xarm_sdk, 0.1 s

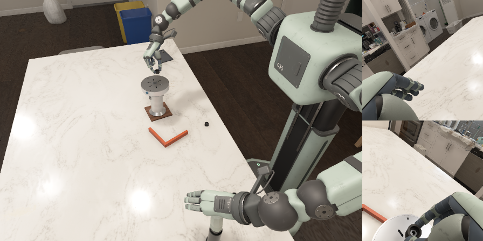R 520 -335 1009, -17 40 -90, 93 36 -1, 8, tips 13 25 105, 13 53 105, 6 38 56, -8 35 50. L 539 313 1028, -1 -45 -89, -92 36 -17, 81, tips 13 9 104, 18 -86 105, 4 -88 105, -10 -88 102. Base. Camera 691 588 1613, -21 -68 -70, -95 30 -1
right.set_servo_cartesian([519.9, -335.0, 1008.7, -179.1, -25.8, 110.4])
right.set_gripper_position(83)
right.move_thumb(12.6, 24.7, 104.8)
right.move_index(12.8, 52.7, 105.3)
right.move_middle(5.8, 37.5, 55.5)
right.move_ring(-8.2, 35.1, 49.9)
left.set_servo_cartesian([539.1, 312.7, 1027.8, -169.1, -24.8, -115.8])
left.set_gripper_position(850)
left.move_thumb(12.8, 9.1, 103.7)
left.move_index(17.5, -86.0, 105.3)
left.move_middle(3.5, -87.7, 105.4)
left.move_ring(-10.3, -87.9, 102.5)
base.move(0.0, 0.0, 0.0)

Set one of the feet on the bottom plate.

right.set_servo_cartesian([549.6, -306.6, 997.8, -179.4, -25.5, 106.0])
right.set_gripper_position(0)
right.move_thumb(12.6, 30.4, 103.0)
right.move_index(13.7, 46.1, 103.5)
right.move_middle(5.7, 37.5, 55.4)
right.move_ring(-8.1, 35.1, 49.8)
left.set_servo_cartesian([539.4, 312.8, 1027.5, -169.0, -24.9, -115.8])
left.move_thumb(13.1, 9.8, 103.2)
left.move_index(17.6, -88.1, 105.2)
left.move_middle(3.5, -87.5, 105.4)
left.move_ring(-10.4, -87.9, 102.5)
base.move(-0.2, 0.0, 0.0)
